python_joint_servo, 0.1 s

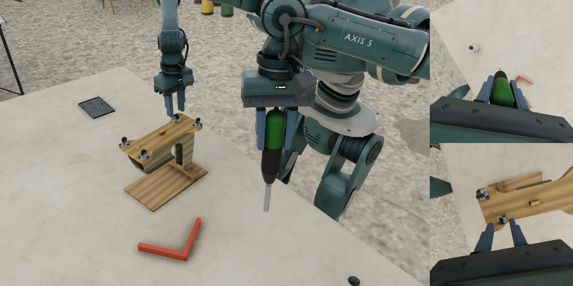R joints 105 51 -116 113 -87 73 -41, 421 -218 220, 1 0 -100, 98 19 1, 34. L joints 111 43 -91 86 96 -106 97, 510 264 424, 7 12 -99, 82 -58 -1, 34. Torso joints 450. Base. Camera 896 612 800, -48 -64 -60, -80 60 0
right.servo_j([1.832, 0.883, -2.017, 1.971, -1.518, 1.279, -0.718])
right.gripper.move(0.034)
left.servo_j([1.942, 0.754, -1.592, 1.497, 1.684, -1.845, 1.688])
left.gripper.move(0.034)
torso.move(0.450)
base.move(0.000, 0.000, 0.000)

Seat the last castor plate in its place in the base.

right.servo_j([1.814, 0.885, -2.023, 1.964, -1.533, 1.265, -0.793])
left.servo_j([1.943, 0.753, -1.591, 1.497, 1.685, -1.847, 1.689])
left.gripper.move(0.000)
